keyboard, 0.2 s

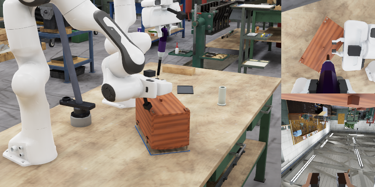R 73 474 1583, 69 7 72, -73 0 69, 24. L 91 282 1606, 9 99 -9, -69 -1 -72, 28. Camera 757, 0 32 95, 100 1 0

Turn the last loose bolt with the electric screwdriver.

L> f7 x28
